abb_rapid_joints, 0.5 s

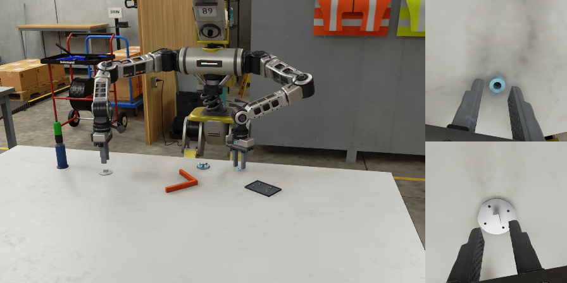R joints 84 48 -104 70 -87 71 -78, 522 -344 62, 0 -1 -100, 98 19 0, 30. L joints 76 46 -104 108 -107 70 36, 392 186 24, 1 0 -100, -50 -87 -1, 30. Torso joints 398. Base. Camera 2005 431 697, -92 -20 -33, -21 98 -1
T_ROB_R: MoveAbsJ [83.8,47.5,-104.3,69.8,-87.3,70.9,-78.3], vmax, fine, tool0;
T_ROB_R: g_MoveTo 30.0;
T_ROB_L: MoveAbsJ [76.4,46.3,-104.3,107.7,-107.3,70.2,35.6], vmax, fine, tool0;
T_ROB_L: g_MoveTo 29.7;
Set_torso [398.4];
Set_base [0.0,0.0,0.0];

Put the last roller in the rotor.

T_ROB_L: MoveAbsJ [75.2,45.7,-104.7,106.6,-108.3,69.2,35.6], vmax, fine, tool0;
T_ROB_L: g_MoveTo 27.7;
Set_base [0.1,0.0,0.0];
